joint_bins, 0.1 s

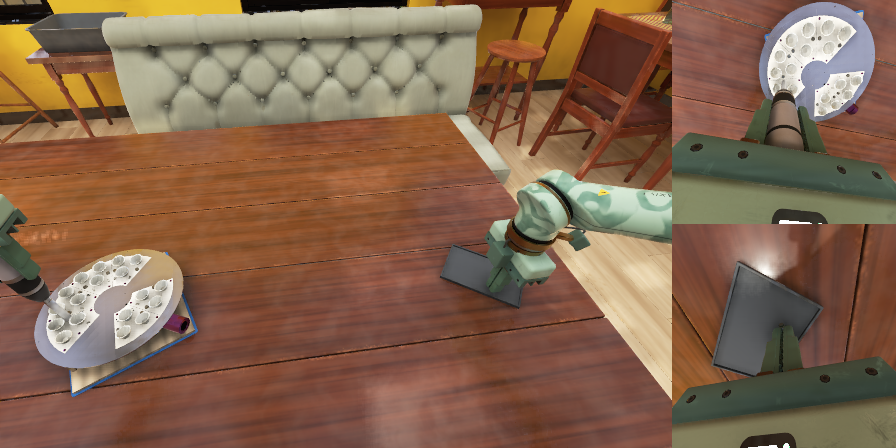R joints 88 62 -103 95 -118 77 99, 485 -362 775, 0 5 -100, -100 -6 0, 2. L joints 82 64 -66 95 122 -119 -111, 510 399 928, 1 0 -100, 1 -100 0, 32. Torso joints 265. Base. Head -8 46. Camera 176 -11 1302, 69 -10 -71, -14 -99 0

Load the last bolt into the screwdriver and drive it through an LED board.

130 128 128 129 128 130 127 0 129 128 128 128 129 127 128 52 128 128 128 128 128 128
